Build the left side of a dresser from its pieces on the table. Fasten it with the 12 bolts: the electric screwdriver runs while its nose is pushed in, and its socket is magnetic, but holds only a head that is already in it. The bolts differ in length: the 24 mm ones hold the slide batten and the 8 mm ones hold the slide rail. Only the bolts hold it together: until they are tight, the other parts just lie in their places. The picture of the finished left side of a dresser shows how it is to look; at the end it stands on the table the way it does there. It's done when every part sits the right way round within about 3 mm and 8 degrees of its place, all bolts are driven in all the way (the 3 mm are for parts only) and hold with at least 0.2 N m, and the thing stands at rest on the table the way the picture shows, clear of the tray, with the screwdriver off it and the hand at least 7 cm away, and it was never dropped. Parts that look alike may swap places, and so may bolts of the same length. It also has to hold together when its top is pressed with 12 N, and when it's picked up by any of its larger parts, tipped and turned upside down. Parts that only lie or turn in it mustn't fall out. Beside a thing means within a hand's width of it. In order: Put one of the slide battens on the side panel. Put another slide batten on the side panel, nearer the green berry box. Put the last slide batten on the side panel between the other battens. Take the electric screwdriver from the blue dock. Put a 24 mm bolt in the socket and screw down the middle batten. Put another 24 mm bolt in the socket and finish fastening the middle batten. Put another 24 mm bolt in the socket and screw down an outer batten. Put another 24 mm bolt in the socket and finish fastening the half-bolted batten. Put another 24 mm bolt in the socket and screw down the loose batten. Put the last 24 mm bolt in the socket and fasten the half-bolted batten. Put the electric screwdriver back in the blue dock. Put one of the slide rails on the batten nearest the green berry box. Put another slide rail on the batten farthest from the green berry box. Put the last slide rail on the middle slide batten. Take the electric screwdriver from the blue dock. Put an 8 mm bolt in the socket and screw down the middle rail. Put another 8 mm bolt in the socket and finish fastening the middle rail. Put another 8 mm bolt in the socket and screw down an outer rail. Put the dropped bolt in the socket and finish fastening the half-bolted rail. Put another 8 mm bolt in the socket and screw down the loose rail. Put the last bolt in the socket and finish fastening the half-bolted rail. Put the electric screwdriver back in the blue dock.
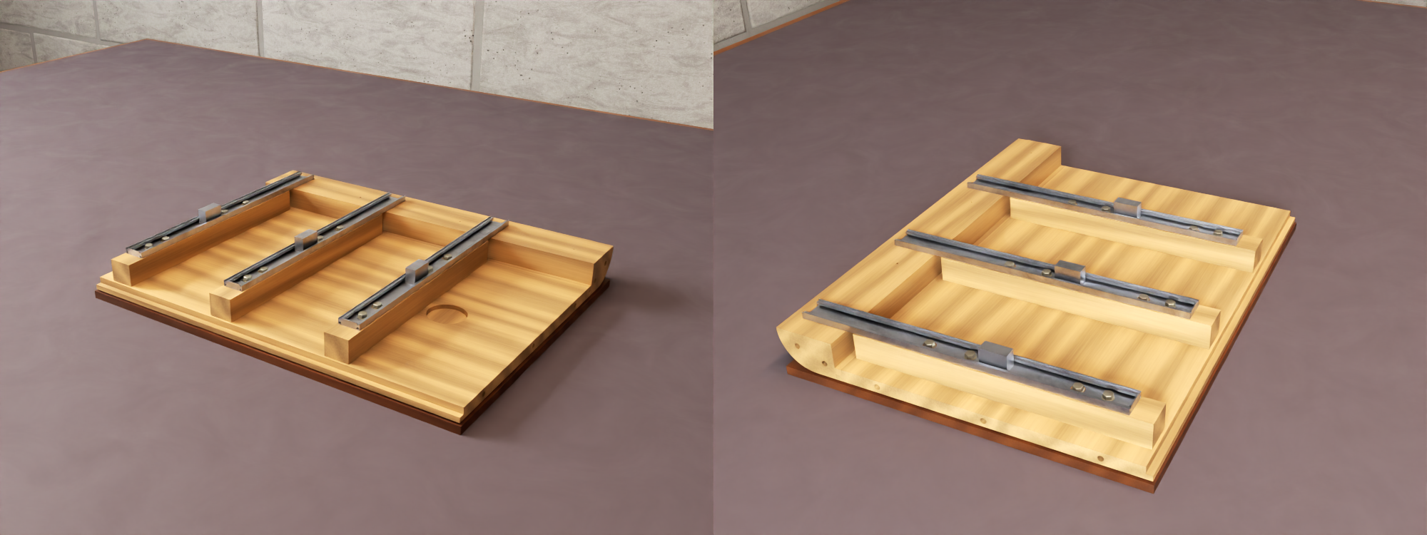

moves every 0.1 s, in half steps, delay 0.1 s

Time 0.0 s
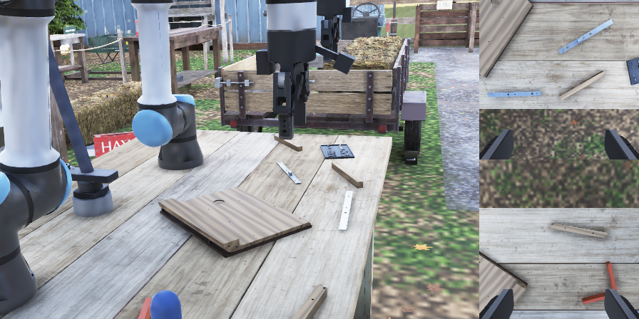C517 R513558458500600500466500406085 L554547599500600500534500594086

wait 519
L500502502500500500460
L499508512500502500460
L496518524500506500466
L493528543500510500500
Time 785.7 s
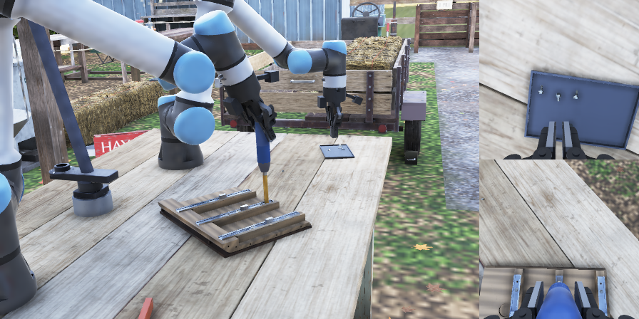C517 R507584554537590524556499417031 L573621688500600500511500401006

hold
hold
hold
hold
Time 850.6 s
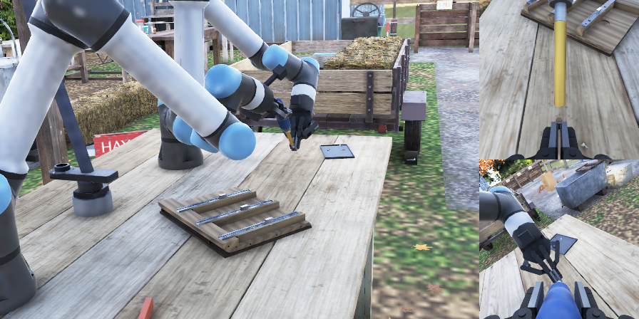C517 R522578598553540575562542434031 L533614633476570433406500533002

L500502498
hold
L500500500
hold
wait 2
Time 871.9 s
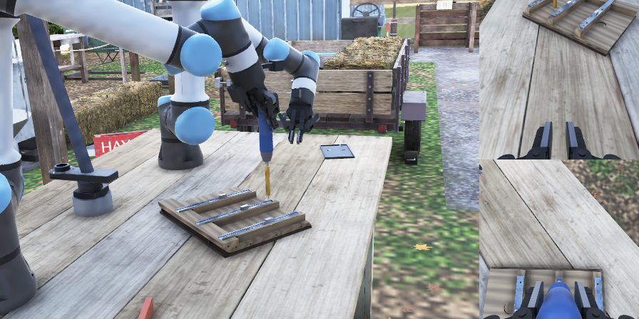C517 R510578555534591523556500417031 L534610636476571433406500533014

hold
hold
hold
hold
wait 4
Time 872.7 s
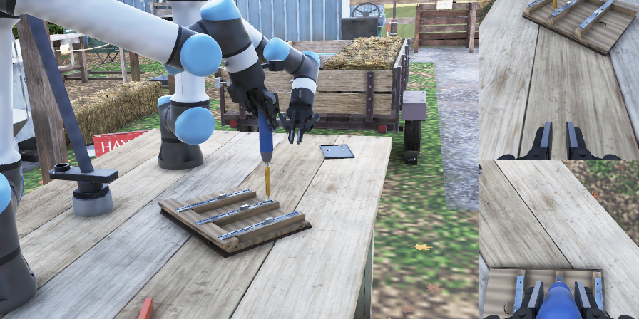C517 R510578555534591523556500417031 L534610636476571433406500533014

hold
hold
hold
hold
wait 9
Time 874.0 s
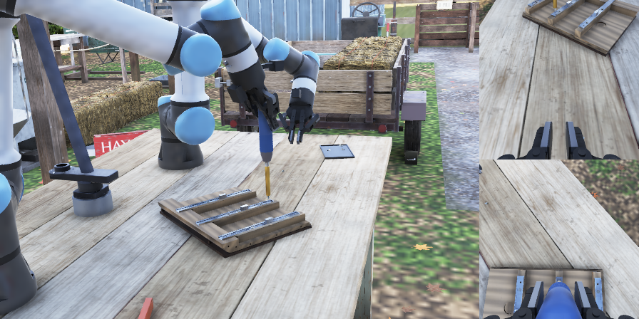C517 R510578555534591523556500417031 L534610636476571433406500533014

hold
hold
hold
hold
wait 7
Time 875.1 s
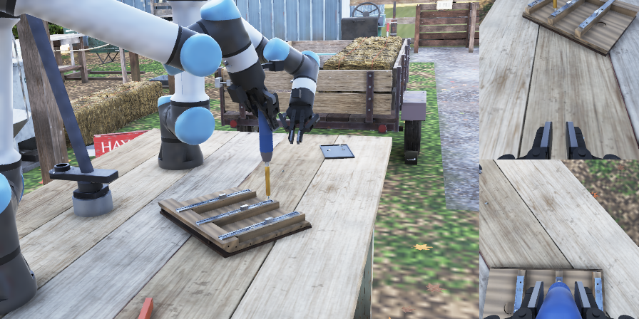C517 R510578555534591523556500417031 L534610636476571433406500533014

hold
hold
hold
hold
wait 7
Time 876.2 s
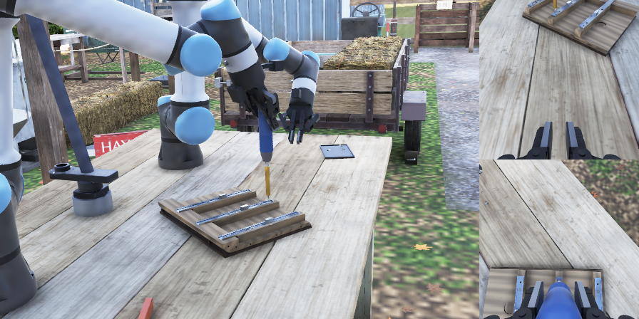C517 R510578555534591523556500417031 L534610636476571433406500533014

hold
hold
hold
hold
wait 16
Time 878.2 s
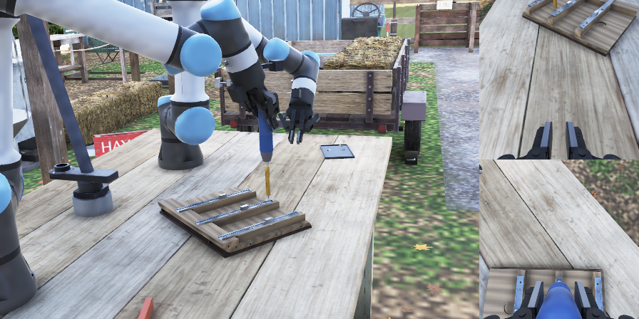C517 R510578555534591523556500417031 L534610636476571433406500533014

hold
hold
hold
hold
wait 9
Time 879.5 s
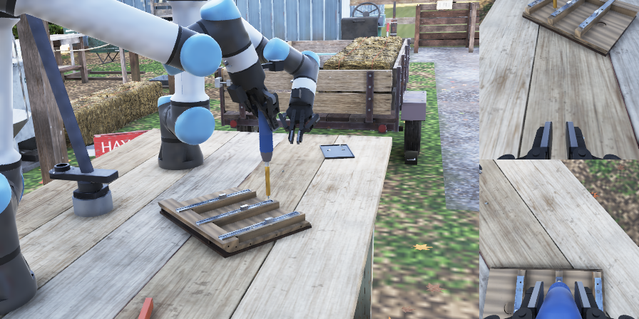C517 R510578555534591523556500417031 L534610636476571433406500533014

hold
hold
hold
hold
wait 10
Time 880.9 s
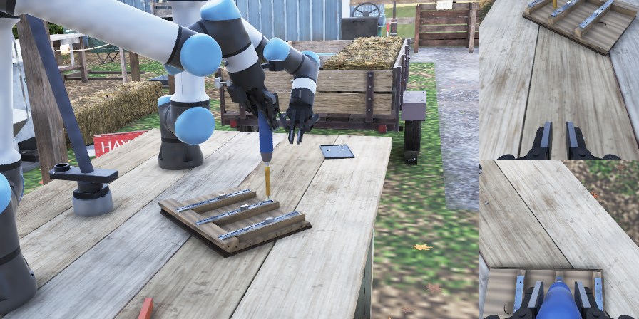C517 R510578555534591523556500417031 L534610636476571433406500533014

hold
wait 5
R498500500
R494504498
R494506498
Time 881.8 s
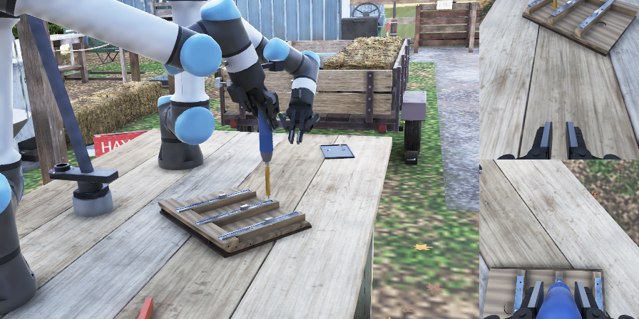C517 R509578555534591523556500417031 L534610636476571433406500533014

R498506498
R500506498
R500506500
R500506500
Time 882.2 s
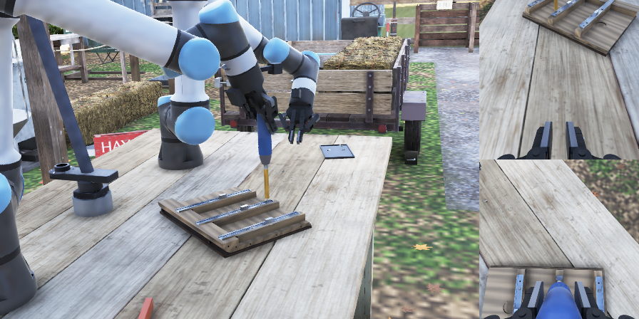C517 R509579554534591523556500417031 L534610636476571433406500533014

R498506500
R498506500
R500504500
R500504500
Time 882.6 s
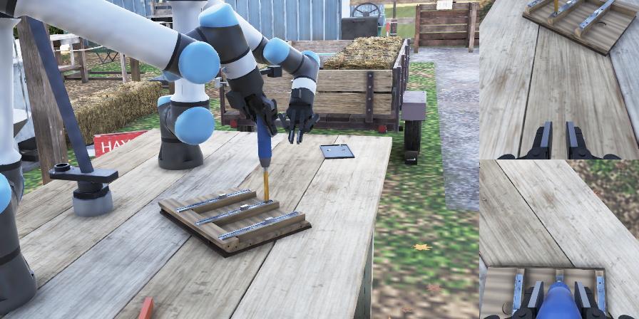C517 R509581555534591523556500417031 L534610636476571433406500533014

R500506500
R500506500
R500508500
R500508500
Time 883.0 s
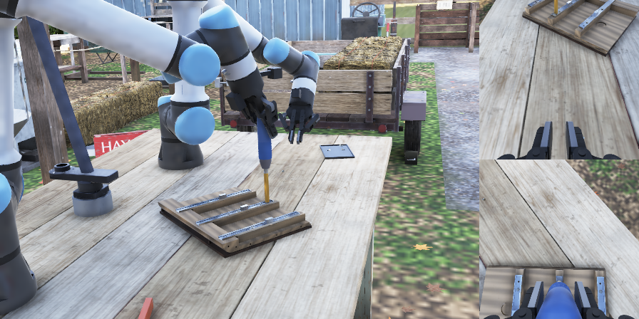C517 R509582555535591523556500417031 L534610636476571433406500533014

hold
hold
hold
hold
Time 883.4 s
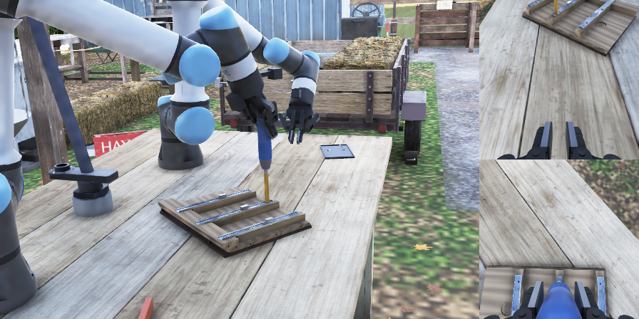C517 R509582555535591523556500417031 L534610636476571433406500533014

R500508500
hold
R500510500
hold
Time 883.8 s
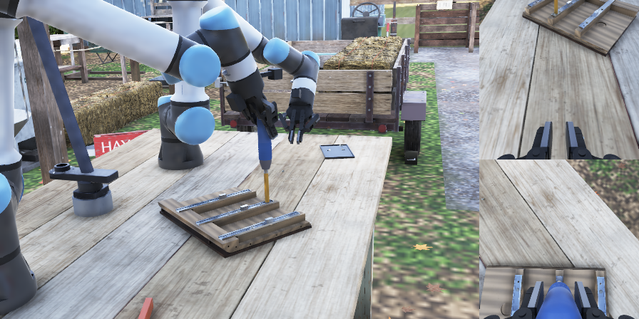C517 R509582555534591523556500417031 L534610636476571433406500533014

hold
hold
hold
R500510500
